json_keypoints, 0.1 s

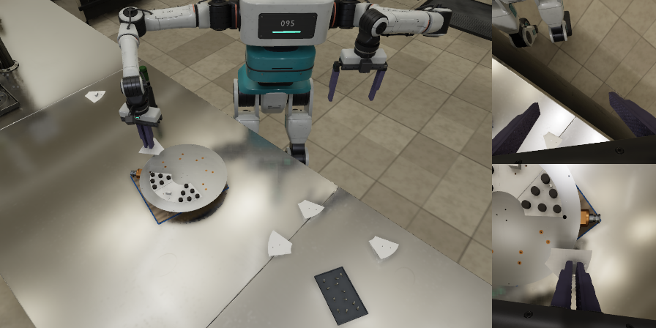R 410 -508 89, -1 0 -100, -26 -96 0, 7. L 394 198 280, 0 0 -100, 0 100 0, 128. Base. Camera 1323 -208 1025, -65 4 -76, 5 100 1
{"right": {"points": [411.0, -508.0, 209.3, 413.6, -495.1, 89.2, 406.4, -521.5, 89.4]}, "left": {"points": [394.0, 198.3, 400.1, 393.7, 272.0, 279.9, 394.1, 124.0, 280.3]}, "base": [0.0, 0.0, 0.000]}

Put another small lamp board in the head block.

{"right": {"points": [447.1, -481.7, 216.3, 449.6, -472.3, 96.3, 444.6, -491.6, 96.3]}, "left": {"points": [394.0, 198.5, 400.5, 393.8, 272.1, 280.2, 394.2, 124.1, 280.7]}}
